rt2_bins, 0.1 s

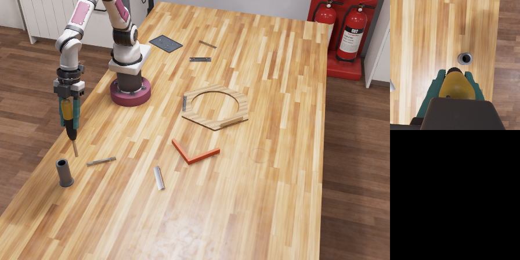R 3 -485 242, -2 -30 -95, -100 3 1, 31. Camera 603 -1361 1107, -17 73 -66, 97 25 2

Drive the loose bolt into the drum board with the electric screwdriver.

0 141 140 127 129 129 134 254
